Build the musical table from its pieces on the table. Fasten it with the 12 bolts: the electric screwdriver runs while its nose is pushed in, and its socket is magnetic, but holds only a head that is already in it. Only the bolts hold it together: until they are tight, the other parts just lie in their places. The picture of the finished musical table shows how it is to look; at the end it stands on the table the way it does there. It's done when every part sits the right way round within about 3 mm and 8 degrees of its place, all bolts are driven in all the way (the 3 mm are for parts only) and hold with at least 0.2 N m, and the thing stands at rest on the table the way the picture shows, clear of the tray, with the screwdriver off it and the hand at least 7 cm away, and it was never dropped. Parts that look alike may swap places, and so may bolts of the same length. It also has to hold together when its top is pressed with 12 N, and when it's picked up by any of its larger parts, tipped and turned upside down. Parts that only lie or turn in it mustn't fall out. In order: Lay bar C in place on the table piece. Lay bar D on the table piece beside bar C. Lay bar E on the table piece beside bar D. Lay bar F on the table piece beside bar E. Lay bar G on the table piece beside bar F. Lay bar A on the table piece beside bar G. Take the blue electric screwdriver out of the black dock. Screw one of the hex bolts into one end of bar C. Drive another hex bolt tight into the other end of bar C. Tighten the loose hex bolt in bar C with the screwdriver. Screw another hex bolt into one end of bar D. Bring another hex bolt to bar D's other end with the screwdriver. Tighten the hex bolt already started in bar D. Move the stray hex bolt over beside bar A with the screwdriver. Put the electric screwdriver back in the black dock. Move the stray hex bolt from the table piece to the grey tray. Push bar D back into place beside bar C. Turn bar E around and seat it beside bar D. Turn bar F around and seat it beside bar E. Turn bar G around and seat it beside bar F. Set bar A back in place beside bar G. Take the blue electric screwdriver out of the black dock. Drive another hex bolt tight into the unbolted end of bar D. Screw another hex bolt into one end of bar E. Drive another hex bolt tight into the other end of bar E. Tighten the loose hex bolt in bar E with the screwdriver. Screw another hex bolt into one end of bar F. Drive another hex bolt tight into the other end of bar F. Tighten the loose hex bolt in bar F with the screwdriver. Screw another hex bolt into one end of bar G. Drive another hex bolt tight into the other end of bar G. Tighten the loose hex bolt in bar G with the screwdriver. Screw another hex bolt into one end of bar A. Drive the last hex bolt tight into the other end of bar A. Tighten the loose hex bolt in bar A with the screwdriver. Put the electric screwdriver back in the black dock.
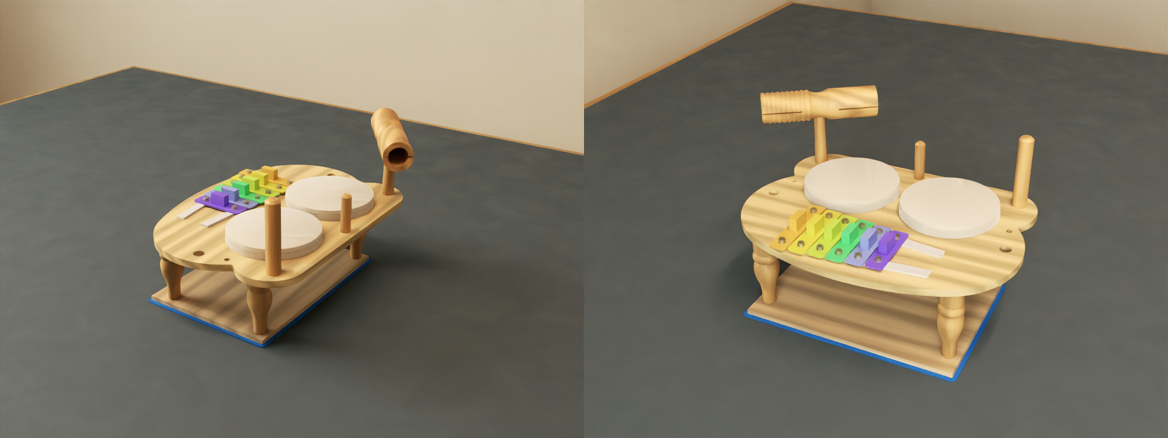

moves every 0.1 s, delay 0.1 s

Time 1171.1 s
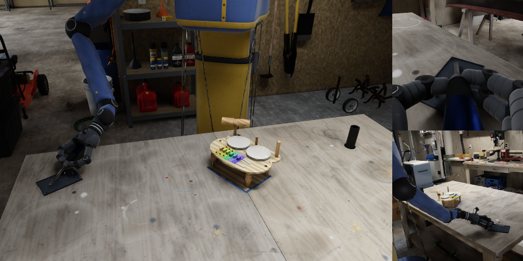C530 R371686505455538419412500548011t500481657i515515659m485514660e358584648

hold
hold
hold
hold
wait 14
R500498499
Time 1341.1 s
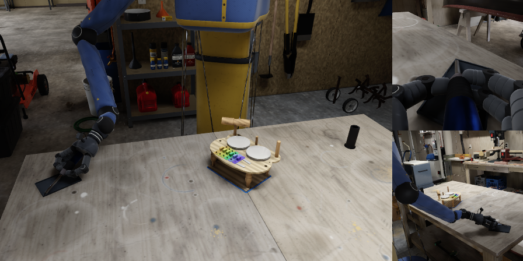C530 R371689497453537420413499550010t500482657i515515659m485513659e364591645

R501491515
R501495510
hold
R501498502
hold
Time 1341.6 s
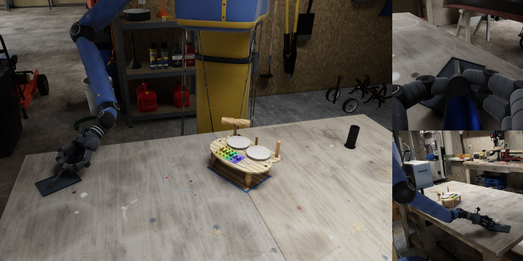C530 R371687502454538420413499550010t500482657i515515659m485513659e362590648

hold
hold
hold
hold
hold
R501498500
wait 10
R502492501
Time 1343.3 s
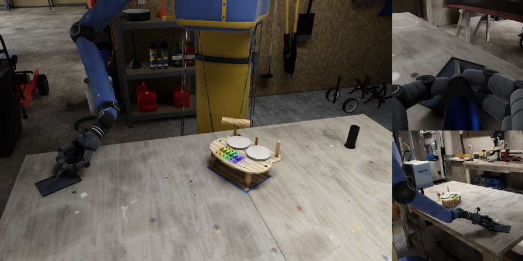C530 R371687502453538420413499550010t500482657i515515659m485513659e362590648

R503482502
R510473504502497499500e485483506
R522470505504492498500
R531470507506488498500
R539474508508485497500e477468511
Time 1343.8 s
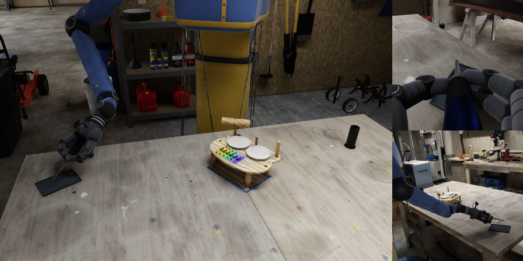C530 R377676503460542418410498543010t500482657i515515659m485513659e356583651

R543476507510481497500
R545479507511478498500e477462506
R544480506513476498500
R542480504514476498500
R539481502514476499500
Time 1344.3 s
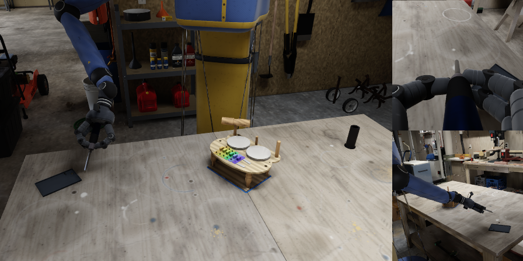C530 R401666506492558419400496507010t500482657i515515659m485513659e345566655

R538481500514475501500e489472481
R538482497514475502500
R538486495514476503500
R539486494514476504500
R541484493514476506500i500486494e508488448
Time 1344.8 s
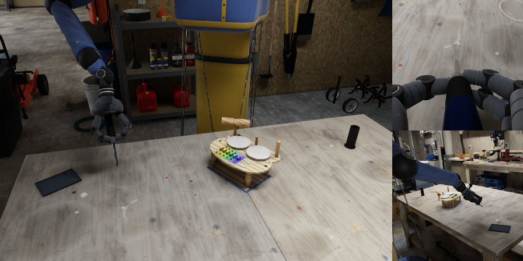C530 R424658506523578441409495459010t500482657i515515659m485513659e342554640

R542484492513476507500
R545482491512476508500
R548483492512476509500e522490431
R551483492511476510500
R551486493510477511500e534488427
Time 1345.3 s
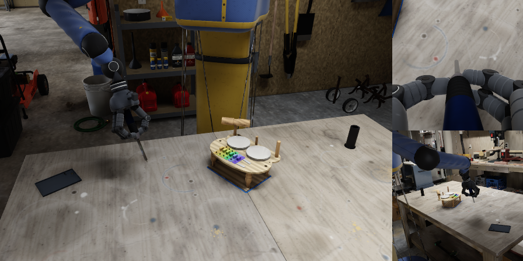C530 R448651502529591470436495423010t500482657i515515659m485513659e352549607

R550487496508477511500
R551488497507477512500
R554489498506478512500e549488433
R556489498505479512500
R553490501504480511500e553484442
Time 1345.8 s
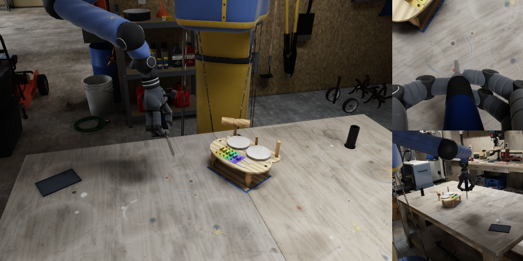C530 R473646501520597489470495405010t500482657i515515659m485513659e370545578

R553490503502481511500e554467441
R552490503501481511500e559453441
R550490502501482510500e563451446
R550489503501483510500e564458455
R549490505500484508500e564464463
